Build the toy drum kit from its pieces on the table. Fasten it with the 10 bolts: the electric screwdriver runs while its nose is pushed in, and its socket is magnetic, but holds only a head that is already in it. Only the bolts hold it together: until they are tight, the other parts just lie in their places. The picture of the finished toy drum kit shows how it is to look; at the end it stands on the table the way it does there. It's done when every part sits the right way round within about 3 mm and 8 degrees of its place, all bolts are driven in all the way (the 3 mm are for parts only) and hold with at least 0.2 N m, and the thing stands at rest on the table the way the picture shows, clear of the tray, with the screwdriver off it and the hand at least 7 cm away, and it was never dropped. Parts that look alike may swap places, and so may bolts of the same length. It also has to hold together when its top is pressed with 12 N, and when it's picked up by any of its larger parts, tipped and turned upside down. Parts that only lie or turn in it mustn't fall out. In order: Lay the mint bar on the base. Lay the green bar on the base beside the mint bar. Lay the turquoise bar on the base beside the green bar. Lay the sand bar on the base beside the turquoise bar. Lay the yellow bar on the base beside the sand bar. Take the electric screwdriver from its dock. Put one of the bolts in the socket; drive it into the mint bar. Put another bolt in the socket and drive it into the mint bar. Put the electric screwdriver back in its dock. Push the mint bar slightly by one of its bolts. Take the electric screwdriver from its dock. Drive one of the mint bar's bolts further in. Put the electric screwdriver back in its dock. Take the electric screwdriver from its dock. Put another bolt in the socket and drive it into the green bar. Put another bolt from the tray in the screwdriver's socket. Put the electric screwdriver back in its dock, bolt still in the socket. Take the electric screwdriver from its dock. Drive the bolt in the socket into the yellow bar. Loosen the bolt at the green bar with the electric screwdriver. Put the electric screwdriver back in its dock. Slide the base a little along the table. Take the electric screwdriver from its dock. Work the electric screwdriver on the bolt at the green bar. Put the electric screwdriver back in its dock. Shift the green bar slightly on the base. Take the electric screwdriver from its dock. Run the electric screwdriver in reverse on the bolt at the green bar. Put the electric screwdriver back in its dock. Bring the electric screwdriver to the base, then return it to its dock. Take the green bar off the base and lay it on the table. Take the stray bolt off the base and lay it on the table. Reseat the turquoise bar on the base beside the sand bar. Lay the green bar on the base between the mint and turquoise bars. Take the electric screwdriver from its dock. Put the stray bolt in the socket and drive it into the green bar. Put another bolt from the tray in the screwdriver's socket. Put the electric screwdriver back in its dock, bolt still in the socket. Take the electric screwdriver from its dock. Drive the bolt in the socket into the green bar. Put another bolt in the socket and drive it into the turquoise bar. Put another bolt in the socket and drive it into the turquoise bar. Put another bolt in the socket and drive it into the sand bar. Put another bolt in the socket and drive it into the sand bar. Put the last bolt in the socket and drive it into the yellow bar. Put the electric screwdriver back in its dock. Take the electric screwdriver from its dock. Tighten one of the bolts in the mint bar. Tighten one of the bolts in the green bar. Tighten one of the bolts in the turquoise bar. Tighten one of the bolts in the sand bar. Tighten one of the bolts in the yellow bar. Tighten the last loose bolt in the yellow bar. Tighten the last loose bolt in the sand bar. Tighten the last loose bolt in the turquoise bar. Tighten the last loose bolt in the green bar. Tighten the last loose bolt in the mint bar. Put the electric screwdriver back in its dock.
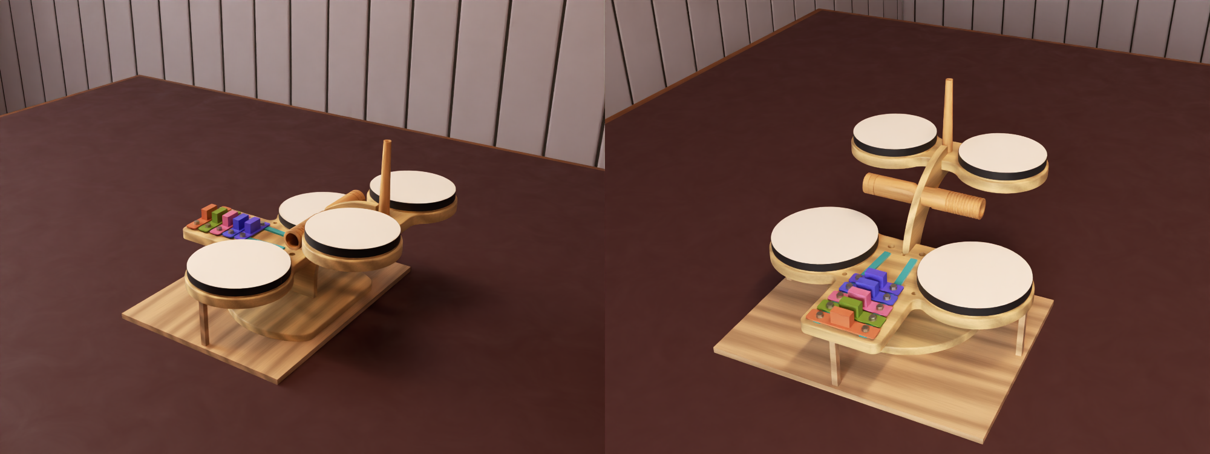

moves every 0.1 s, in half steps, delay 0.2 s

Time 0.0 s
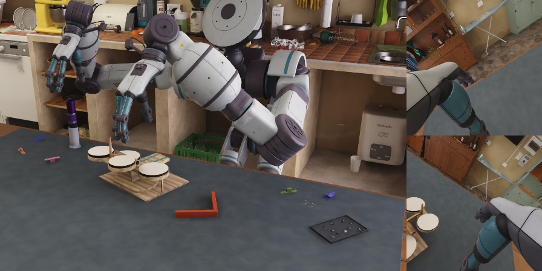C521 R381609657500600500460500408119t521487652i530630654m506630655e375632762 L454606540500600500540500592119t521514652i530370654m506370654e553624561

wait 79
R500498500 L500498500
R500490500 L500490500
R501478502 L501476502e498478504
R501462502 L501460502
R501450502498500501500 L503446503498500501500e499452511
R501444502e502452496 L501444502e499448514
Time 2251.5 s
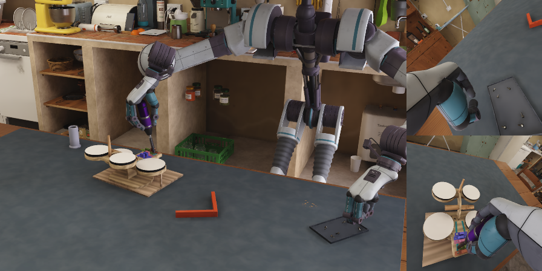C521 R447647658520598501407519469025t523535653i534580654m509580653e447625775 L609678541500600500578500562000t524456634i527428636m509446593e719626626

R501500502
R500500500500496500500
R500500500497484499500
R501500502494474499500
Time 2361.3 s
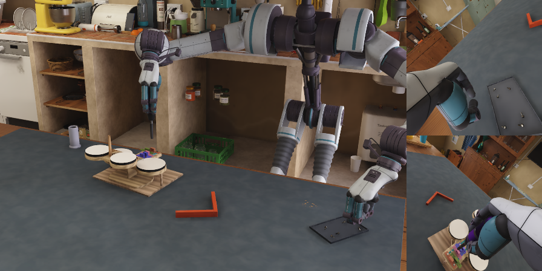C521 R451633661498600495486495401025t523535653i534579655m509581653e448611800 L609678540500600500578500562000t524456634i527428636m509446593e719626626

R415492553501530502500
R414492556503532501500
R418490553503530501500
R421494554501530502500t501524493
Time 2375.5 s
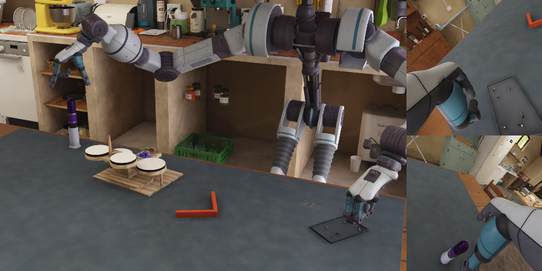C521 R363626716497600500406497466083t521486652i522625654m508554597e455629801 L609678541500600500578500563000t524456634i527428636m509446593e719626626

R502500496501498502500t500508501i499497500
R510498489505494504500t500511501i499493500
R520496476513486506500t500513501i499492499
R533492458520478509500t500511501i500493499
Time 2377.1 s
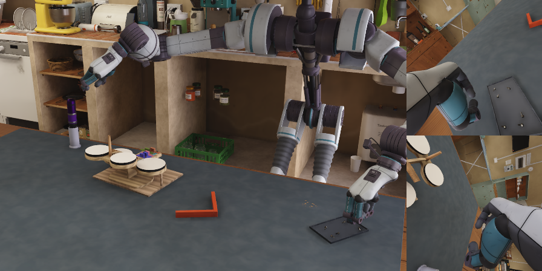C521 R396621677435571527459497409018t524530633i526583635m508554593e446609796 L609678541500600500578500563000t524456634i527428636m509446593e719626626

R561512431507458538500t500507500i500497500
R561516431505458539500t500498500i500499500
R562520433501458539500t500501498i501493498m500500498
R562526433498458539500t501508495i502487494m501499496
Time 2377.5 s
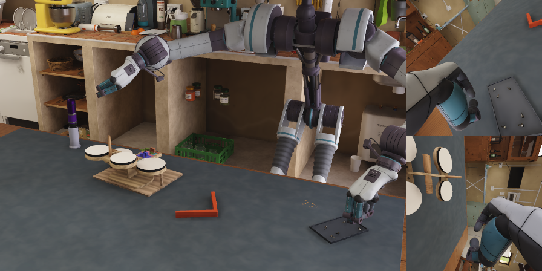C521 R408622662413549509489498401006t524539634i526576635m508554593e447614793 L609678541500600500578500563000t524456634i527428636m509446593e719626626

R560534437496458540500t502515493i503484492
R556542439494458539500t502512496i502491496m500500496
R550548443493460538500t499496504i498511505m500500503
R539554450491466531500t499495504i498512506m500500503
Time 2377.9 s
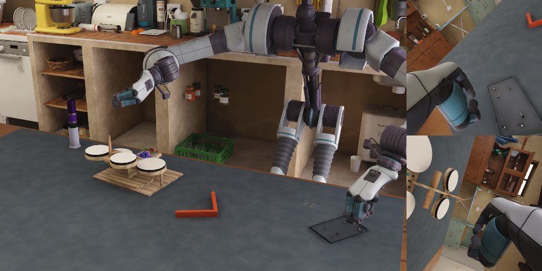C521 R422627645404519478522498402000t525547629i529563630m509553588e450622794 L609678541500600500578500562000t524456634i527428636m509446593e719626626

R529554463493474523500i498510504m500501505
R517552478497484514500
R508546490498490508500t500499501
R502546496e517526504
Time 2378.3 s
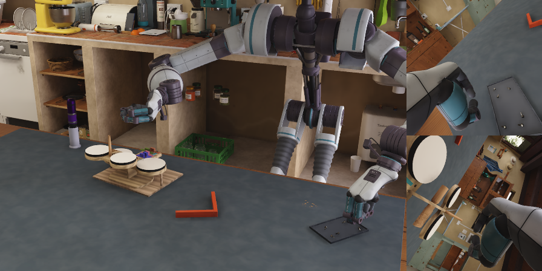C521 R429636636408502461539500408002t524542633i527575635m509554592e455633794 L609678541500600500578500563000t524456634i527428636m509446593e719626626

R502542499
R500538500
R500534500
R498524501
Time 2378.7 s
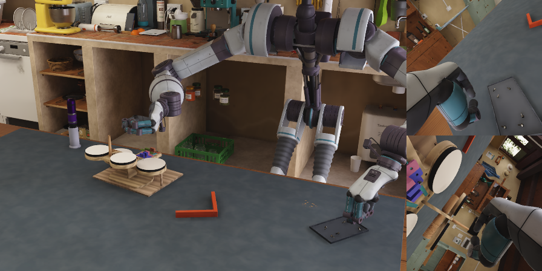C521 R429645635409500458542500409003t524541633i527575635m509554593e458639795 L609678541500600500578500563000t524456634i527428636m509446593e719626626

R498514501
hold
hold
hold
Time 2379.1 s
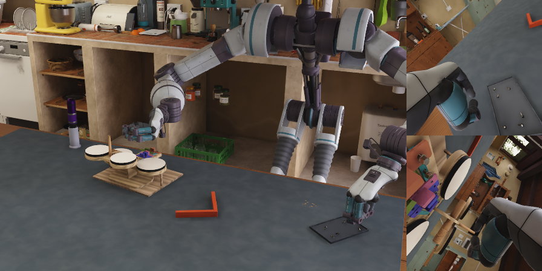C521 R429649635409500458542500409003t524541633i527575635m509554593e460641795 L609678541500600500578500562000t524456634i527428636m509446593e719626626

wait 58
R500496500
R498488501
R500476500t500497500i499503500
R502462499t500493500i499507500
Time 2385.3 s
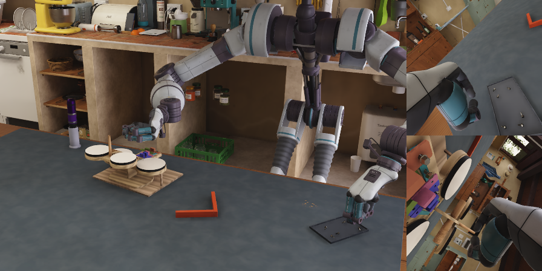C521 R429649635409500458542500409003t524541633i527575635m509554593e459640795 L609678541500600500578500562000t524456634i527428636m509446593e719626626

R499450503501502497500t500490501i499510500
R495444510501506494500t500489501i499510500
R482444521504514488500t500490500i499510500
R466452536506524480500t499489504i498510505
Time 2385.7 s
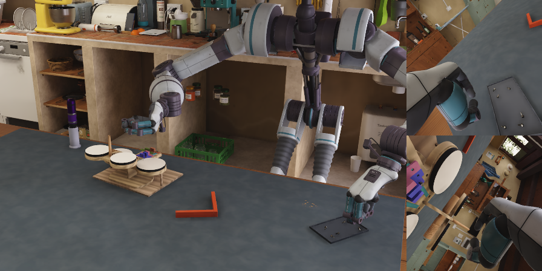C521 R429639636408502460540500408018t524531634i525585635m509555593e456634795 L609678541500600500578500562000t524456634i527428636m509446593e719626626

R452464551507532470500t496489510i497509509e472440501
R445480563509540461500t497490515i497511515
R438486571509546457500t499493513i499506513
R437488572505548455500t502494508i499507508
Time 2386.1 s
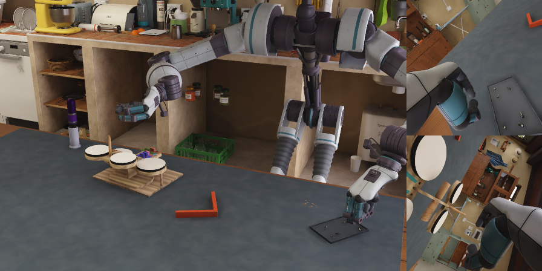C521 R421632645404518477523498403036t522519642i523597643m509555593e450622795 L609678541500600500578500562000t524456634i527428636m509446593e719627626

R437492572500548455500
R439496569496546455500
R439498569494546457500t501498501e496480500
R435496573490548457500
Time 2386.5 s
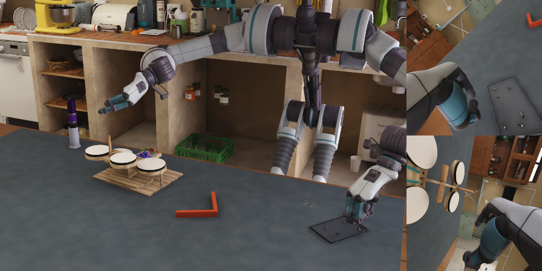C521 R408631661412548508490499400048t523512653i521606654m509555593e448616796 L609678541500600500578500562000t524456634i527428636m509446593e719626626

R431492578485548457500t498498500
R428494585483548457500
R426490586479548459500
R427492588477548463500e510500527
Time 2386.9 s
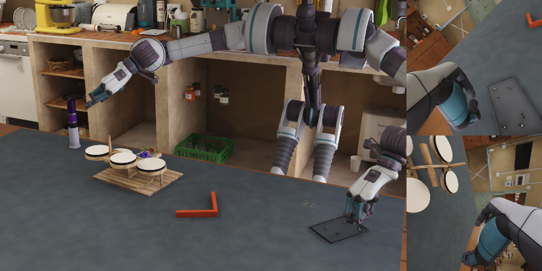C521 R396632678438573528458498409050t522510653i521606654m509555593e448610799 L609678541500600500578500562000t524456634i527428636m509446593e719626626

R428494585473548465500
R427498583470548467500
R429498582469546472500
R432498580469544477500
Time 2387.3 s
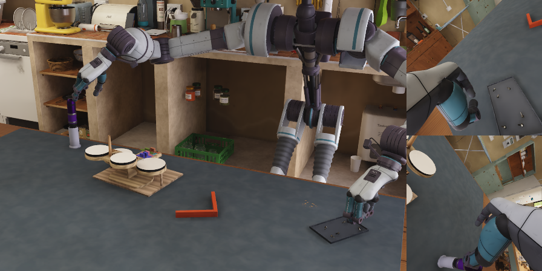C521 R382631696471592528429499429051t521509653i521606654m509555593e451615804 L609678541500600500578500563000t524456634i527428636m509446593e719626626

R437496577468542480500
R445498567471538483500
R458500554476530489500
R473502536485520495500
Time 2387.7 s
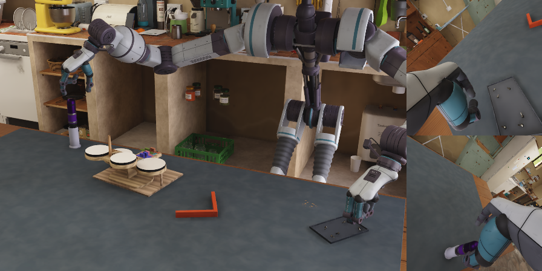C521 R370630711495599509411500454051t521509653i521606654m509555593e455626804 L609678541500600500578500562000t524456634i527428636m509446593e719626626

R486504518494512499500
hold
hold
hold
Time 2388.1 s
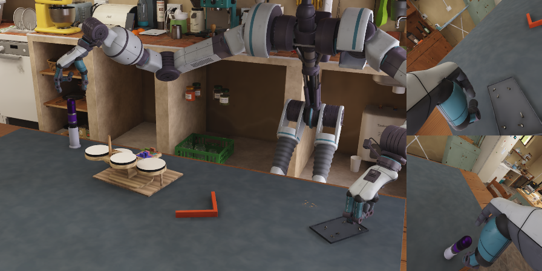C521 R365631718500600500406500467051t521509653i521606654m509555593e456629803 L609678541500600500578500563000t524456634i527428636m509446593e719626626

R498500501500500500500
hold
hold
hold
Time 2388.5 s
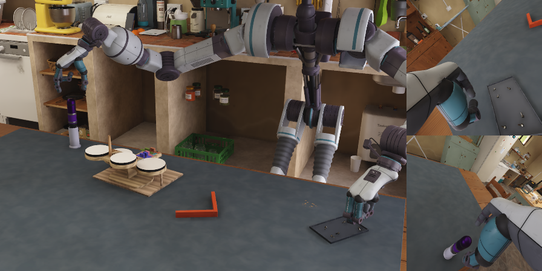C521 R365631718500600500406500467051t521509653i521606654m509555593e456629803 L609678541500600500578500562000t524456634i527428636m509446593e719626626

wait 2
Ri501501501
Rt500496501i502506501m499500509
Rt500488501i506510502m498512535
Rt500483500i507517500m499545555
Rt500483498i508513499m501571547
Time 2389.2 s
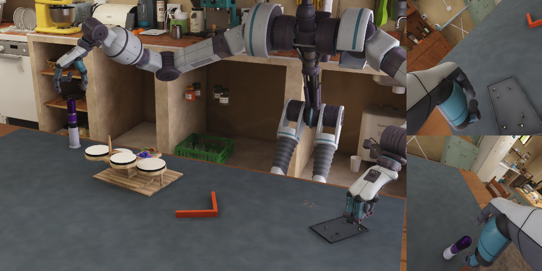C521 R365631718500600500406500467060t521504654i524613656m508555608e456629803 L609678541500600500578500562000t524456634i527428636m509446593e719626626

Rt500489498i507511498m502552524
Rm502529503
Rm501513499
hold
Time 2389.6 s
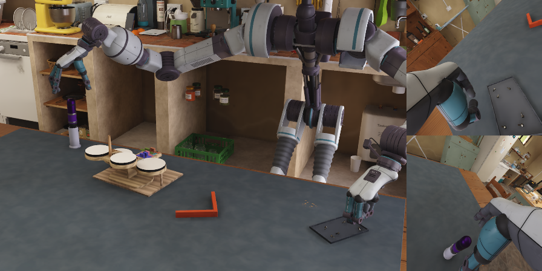C521 R365631718500600500406500467116t521487652i532627655m508620656e456629803 L609678541500600500578500562000t524456634i527428636m509446593e719626626

hold
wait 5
Ri500498501
R500504500t500503501i500493501m500496500
R499512498t500507501i500489501m500493500
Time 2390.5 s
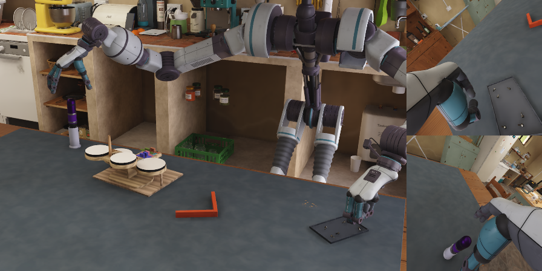C521 R365631718500600500406500467119t521486652i534629654m509630655e456629803 L609678541500600500578500563000t524456634i527428636m509446593e719626626

R496526498498500501500t500510501i500489500m500490500
R492542498498500504500t500510501i500490500m500490500
R493556500t500510500i500490500m500489500
R497560502t500510500i500490500m500489500
